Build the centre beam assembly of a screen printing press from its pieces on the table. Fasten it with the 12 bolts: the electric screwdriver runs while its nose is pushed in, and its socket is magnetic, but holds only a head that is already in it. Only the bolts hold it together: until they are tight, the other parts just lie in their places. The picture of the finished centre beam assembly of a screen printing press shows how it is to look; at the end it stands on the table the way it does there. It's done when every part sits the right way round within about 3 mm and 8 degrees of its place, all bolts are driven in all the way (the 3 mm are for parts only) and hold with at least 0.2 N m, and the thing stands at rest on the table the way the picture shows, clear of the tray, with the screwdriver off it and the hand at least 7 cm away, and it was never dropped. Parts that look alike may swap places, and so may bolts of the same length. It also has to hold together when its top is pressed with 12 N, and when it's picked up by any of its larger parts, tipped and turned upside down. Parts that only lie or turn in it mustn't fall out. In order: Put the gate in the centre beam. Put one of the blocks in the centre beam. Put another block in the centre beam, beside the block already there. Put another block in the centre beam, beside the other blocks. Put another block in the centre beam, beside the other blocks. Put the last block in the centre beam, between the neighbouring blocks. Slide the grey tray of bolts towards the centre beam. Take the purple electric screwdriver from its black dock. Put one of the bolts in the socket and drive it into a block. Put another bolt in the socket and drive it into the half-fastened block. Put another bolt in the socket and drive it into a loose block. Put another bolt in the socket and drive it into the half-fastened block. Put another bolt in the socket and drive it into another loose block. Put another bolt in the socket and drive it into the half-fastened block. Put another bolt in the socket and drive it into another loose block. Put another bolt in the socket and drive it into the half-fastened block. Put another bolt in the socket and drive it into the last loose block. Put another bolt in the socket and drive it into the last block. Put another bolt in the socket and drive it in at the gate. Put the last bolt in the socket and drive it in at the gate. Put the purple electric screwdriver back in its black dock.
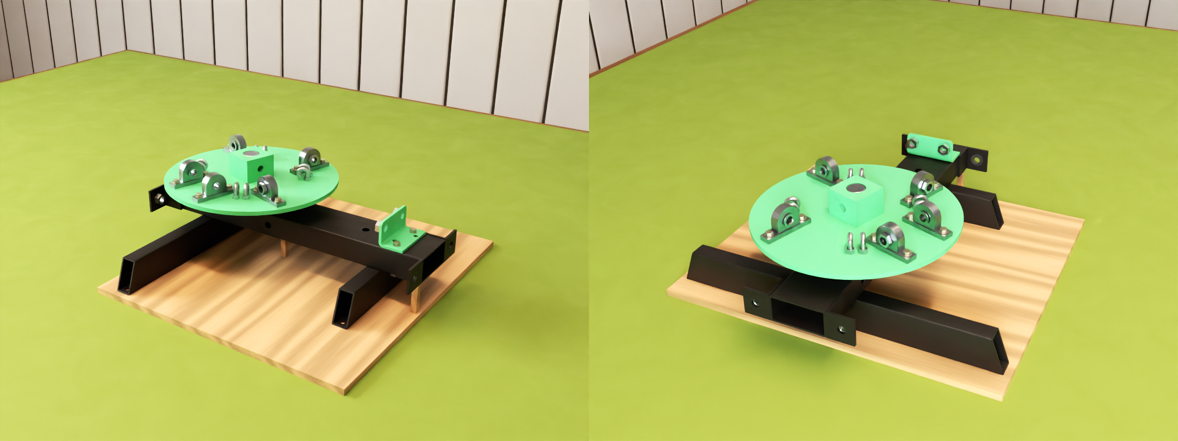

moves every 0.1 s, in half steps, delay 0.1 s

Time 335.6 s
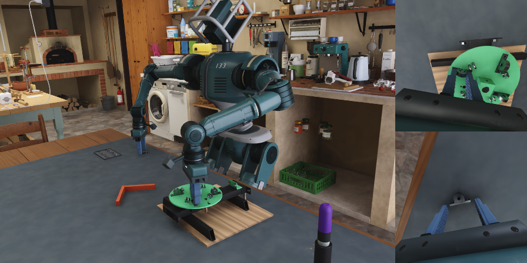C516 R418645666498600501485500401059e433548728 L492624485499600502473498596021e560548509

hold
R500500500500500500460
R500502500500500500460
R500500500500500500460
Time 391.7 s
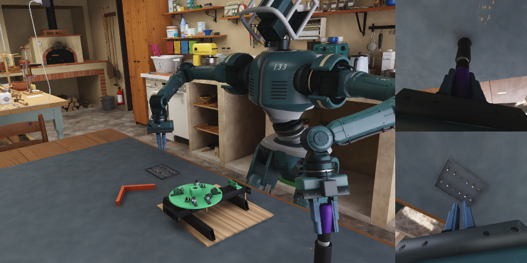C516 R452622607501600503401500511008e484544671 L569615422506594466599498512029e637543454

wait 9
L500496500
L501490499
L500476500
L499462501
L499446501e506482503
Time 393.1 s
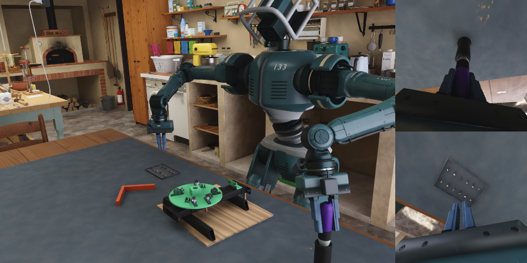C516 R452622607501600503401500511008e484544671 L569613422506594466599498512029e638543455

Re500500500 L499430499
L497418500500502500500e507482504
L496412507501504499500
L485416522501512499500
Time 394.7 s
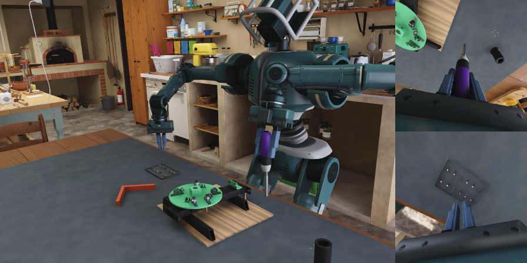C516 R452622607501600503401500511008e484545671 L538581464479594474574498432029e620530451

L476498532499520501500
L488498516
L496498507
hold
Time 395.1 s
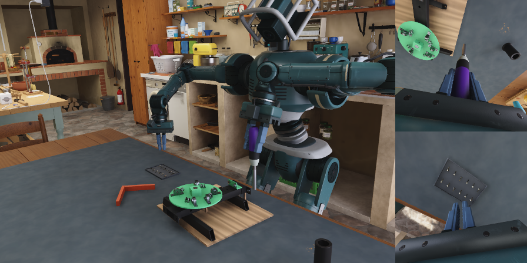C516 R452622607501600503401500511008e484545671 L533580472475594477562498422029e614529451

hold
hold
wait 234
R501502501500504500500
R504506498500512500500
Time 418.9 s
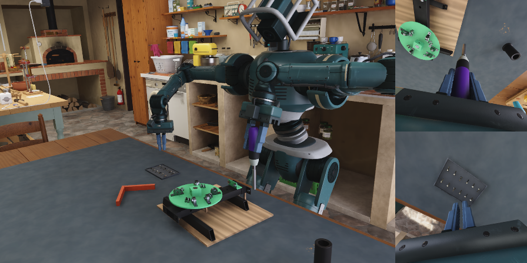C516 R452622607501600503401500511008e484545671 L533580472475594477562498422029e614529451

R508514497500526500500
R512524492500542500500
R518532492501556499500
R521540489503570500500
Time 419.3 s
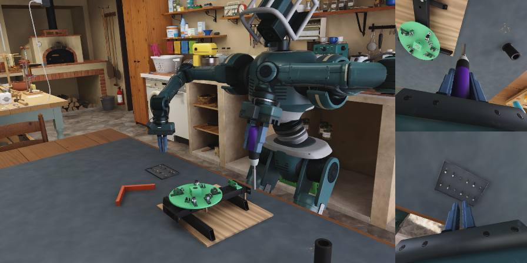C516 R454624606501600503404500528009e483545671 L533580472475594477562498422029e614529451

R522546491501574501500
R519548491500566500500e484502482
R515548495500550500500
R510544498500532500500
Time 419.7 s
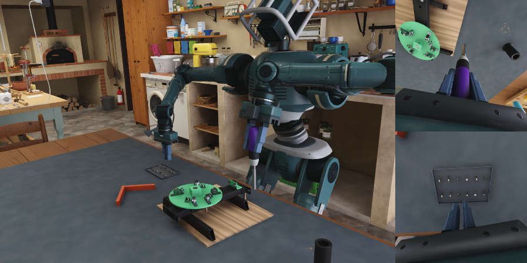C516 R459634605503600503429500570009e480546667 L533580472475594477562498422029e614529451

R507538501500518500500
R503524500
R500516500 L500498500
hold
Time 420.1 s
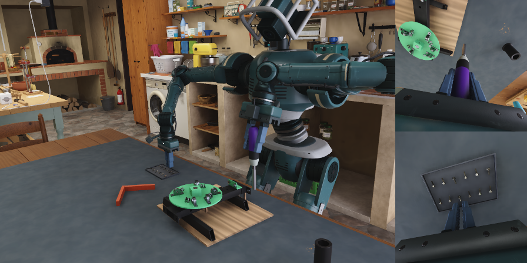C516 R461641605503600503441500581008e478547664 L533580472475594477562498422029e614529451

hold
hold
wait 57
R500502500
R500506500
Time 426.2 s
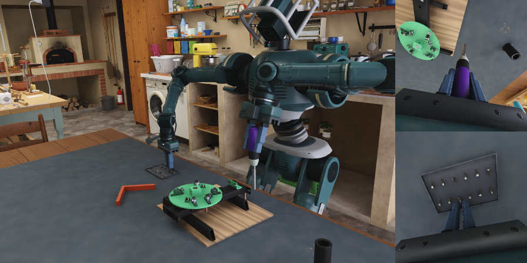C516 R460642605503600503441500581008e477548664 L533580472475594477562498422029e614529451

R500510500
R500512500
R500512500499500501500
R499510499
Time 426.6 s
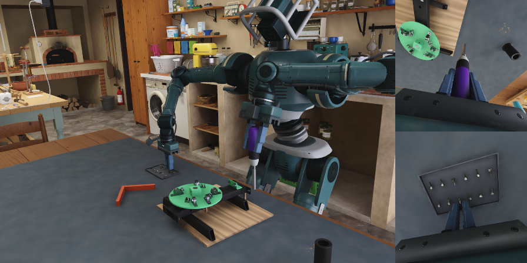C516 R460644605503600503441500581008e477548663 L533580472475594477562498422029e614529451

R499508499
hold
R500502500500498500491
hold
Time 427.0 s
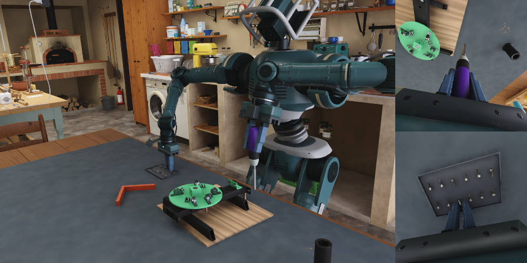C516 R460645605502600502441500581009e477548663 L533580472474594477562498422029e614529451

R500502500500500500500
hold
hold
hold
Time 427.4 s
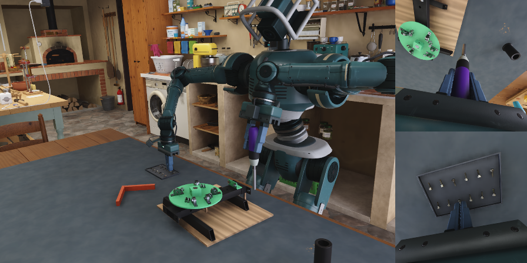C516 R460645605502600502441499581002e477548663 L533580472475594477562498422029e614529451

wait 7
R500500500
R500492500
R503478497497496497500
R508460488493490496500
R517448475485480492500
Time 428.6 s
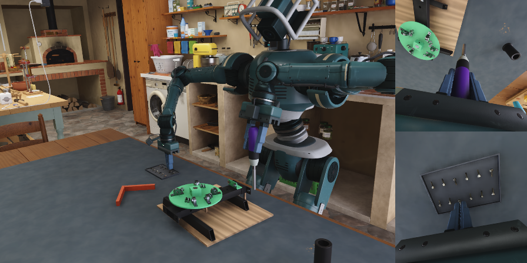C516 R461642604503600501439501579002e477548664 L533580472475594477562498422029e614529451

R525442463478470485500
R532440453471462481500
R537442447465456482500
R539448443461456486500
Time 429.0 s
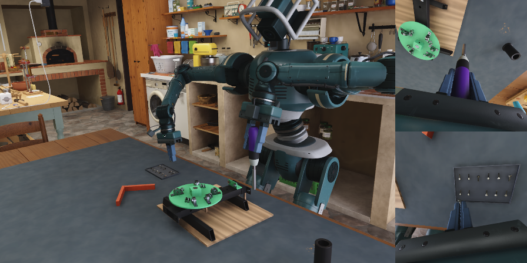C516 R466631596515598486424520562002e481546668 L533580472475594477562498422029e614529451

R541460437458456486500
R544476432458456489500 L500498500
R549486423454458491500 L500494500
R549492420453462495500e476504470 L498490509503496503500
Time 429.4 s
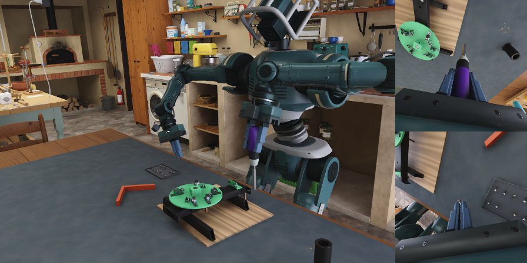C516 R474624582531589465412541525002e480546668 L533580472475594477562498422029e614529451

R548494424450462498500 L495488523509486508500
R546494426449464499500 L491492543519472512500
R546494426448468501500 L487502564529458516500
R549492426446470502500e476530461 L485510579536448520500
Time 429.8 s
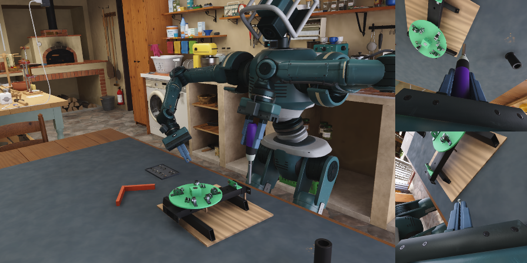C516 R484623565545572447412545486002e475548661 L531579478471594482573509432029e613527451

R550492424445472504500 L484516586542442519500e480514501
R548494424444474505500 L485516584545442516500
R551500427442476507500 L484514588546442515500
R547508434444482508500 L487520588546444512500
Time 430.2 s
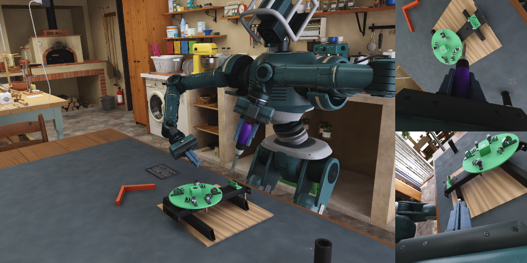C516 R494621548555549432417530453002e471557652 L528582496463593497590534473029e608530451

R543514439445486510500 L487516583546446509500
R533516449452488508500 L488510570540456507500
R522512464465492506500 L489508550530468506500
R515506478480496504500 L494504530519480503500
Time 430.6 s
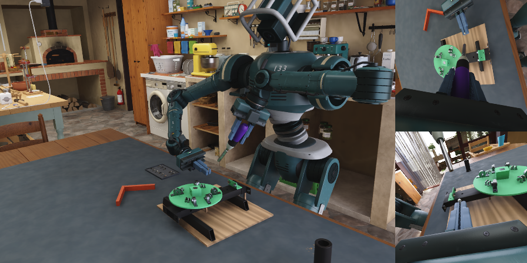C516 R502624535561526425421505439002e472573644 L525586512456589510589542516029e601534451

hold
R501500499499500501500
hold
L500500500
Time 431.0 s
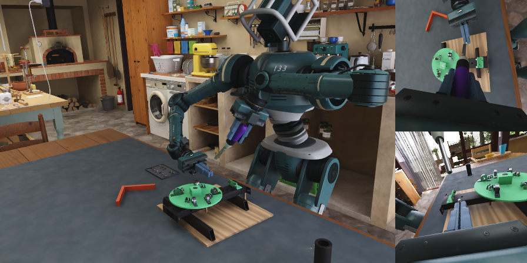C516 R503624534561522424422500438002e474577642 L525586515455588512588541524029e599535451

hold
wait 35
L497498500500502500500
L493494502496508499500
L486490506489516498500
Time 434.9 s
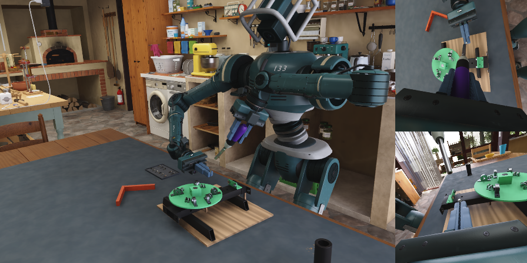C516 R503624534561523424422501438002e474577642 L525586514455588512588541523029e599535451

L476488511477528495500
L467486516470540491500
L456484522463552490500e415456534
L450486528458560489500
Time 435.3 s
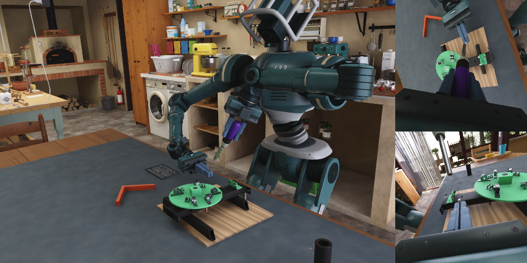C516 R503624534561523424422501438002e474577642 L520584516461592507592539500029e589531454

L449490535456564489500
L454496539457564488500
L458502543457560488500
L465506544461556489500
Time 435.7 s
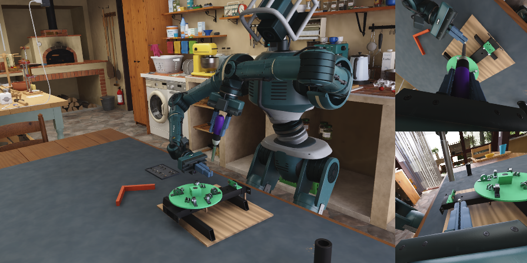C516 R503624534561522424422501438002e474577642 L510582523470595494583523450029e569523465

L473510538468548490500
L483510528477536493500
L489510517484522496500
L493508510493512499500
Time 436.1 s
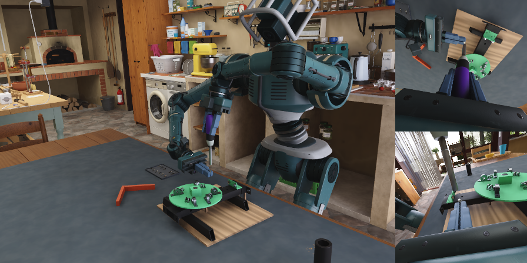C516 R503624534561523424422501438002e474577642 L504584531473594481561502421029e556519477

L497504503497504500500
hold
hold
L501498501
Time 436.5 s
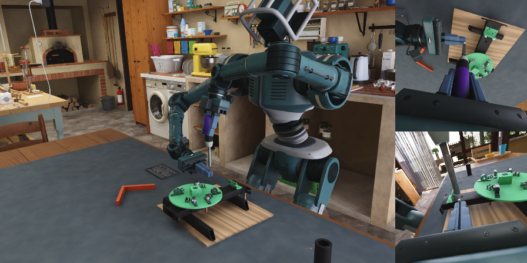C516 R503624534561523424422500438002e474577642 L503585532472594479557498418029e555519479

hold
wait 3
L500500500499500499500
hold
L500498500
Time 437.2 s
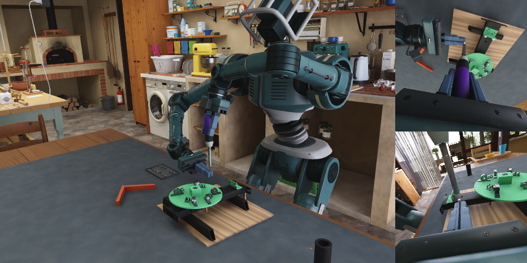C516 R503624534561523424422501438002e474577642 L503585532472594478557498418029e554519479

hold
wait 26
L500502500
L500508500
L500514503
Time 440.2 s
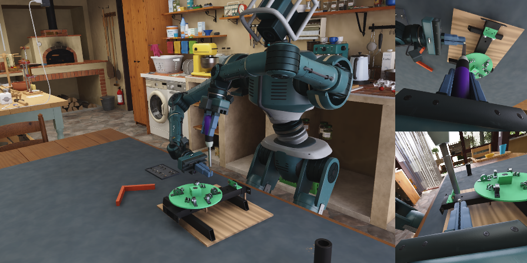C516 R503624534561523424422501438002e474577642 L503586532472594478557498418029e554519480

L500516503
L500514503
L500508500
hold
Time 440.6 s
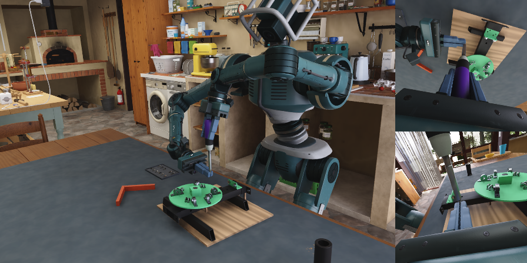C516 R503624534561523424422501438002e474577642 L503589533472594478557498418029e553521480

L500500500
hold
L501502501
L501502501
L500502500
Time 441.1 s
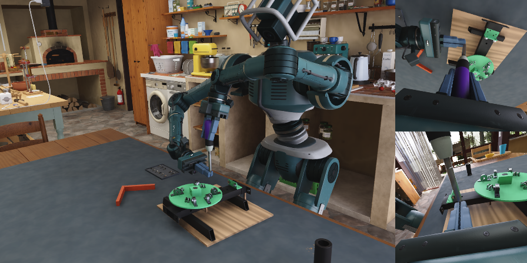C516 R503624534561523424422501438002e474577642 L503589533472594478557498418029e553521480

L500502500
hold
hold
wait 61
R500500500499500499515
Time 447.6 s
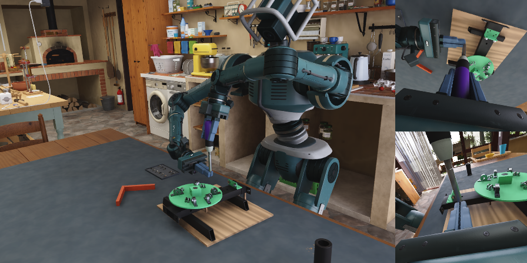C516 R503624534561523424422500438002e474577642 L503590533472594478557498418029e553522480

hold
R500500500500500500500
R500500500
R500500503 L500496500
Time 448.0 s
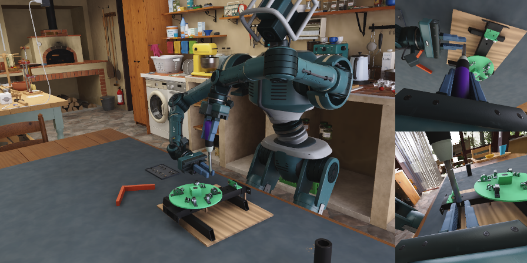C516 R503624534561522424422500438017e474577642 L503590533472594478557498418029e553522480

R497500506 L500492500
R492498512500500503492 L497486494
R485496519500498506500 L494480483
R479494529501496514500 L489476465
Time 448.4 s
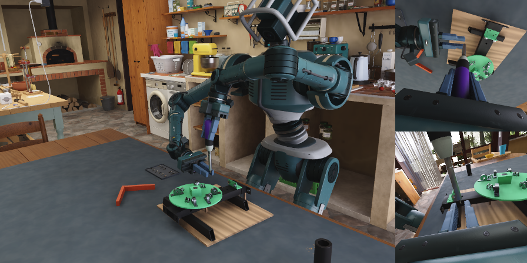C516 R502624535561523424422500438014e474577643 L503589532472594478557498418029e554521480

R469492542504494525500 L482476446
R463490553506492538500 L475480426e537492463
R456490560506486549500 L472486409
R455494561507482555500 L467492400
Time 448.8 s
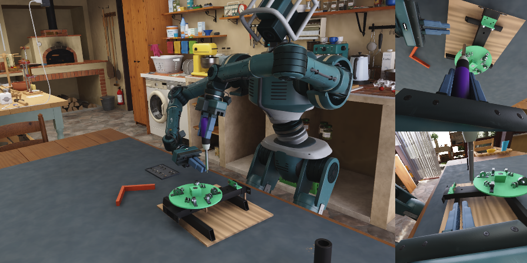C516 R496622543559535427425488435007e473568649 L499584522472594478557498418029e559520474

R452500562508478556500 L467496397
R450502563510476558500 L466498398
R452506564511472556500 L469504409
R452508564514470553500 L473512423
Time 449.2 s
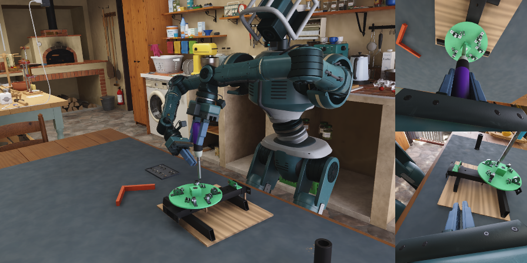C516 R487621556549561438446465423007e474557657 L492583500473594478557498418029e567522467

R451512566515468552500 L478516442
R448512566516464550500 L484520461
R449512567519462547500 L492518479
R451512566522460544500 L498512490
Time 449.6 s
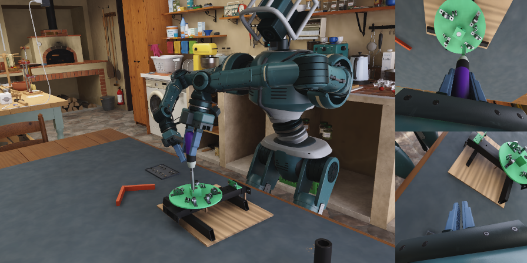C516 R477622569534582455480459411007e477551662 L487587487473594478557498418029e568526464

R452520564523458543500
R455526561524458541500
R456536560526458537500
R460542556525460531500
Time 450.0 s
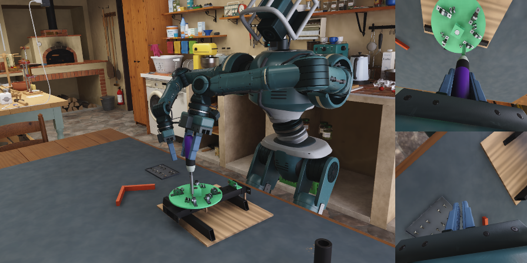C516 R468626582516596477519474405007e478549664 L487589486473594478557498418029e569527464

R467548545524464524500
R476546532518474519500 L500500500
R484542521512484514500
R492536512507492507500e491504486
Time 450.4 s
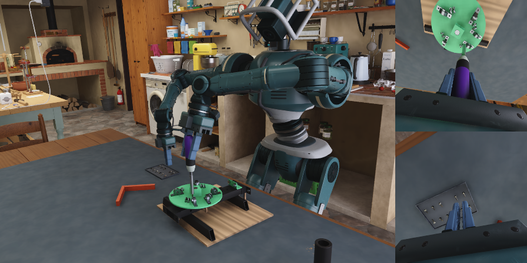C516 R461636592501600495546495411007e476551662 L487589486473594478557498418029e569527464

R497526503503496503500
R497516500
hold
hold
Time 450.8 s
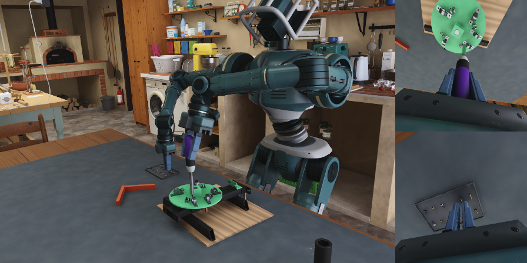C516 R460642593498600498549500413007e475552660 L487589486473594478557498418029e569527464

hold
hold
hold
hold
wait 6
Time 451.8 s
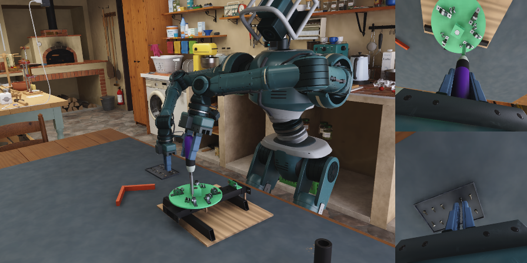C516 R460642593498600498549500413007e475553660 L487589486473594478557498418029e569527464

hold
hold
hold
hold
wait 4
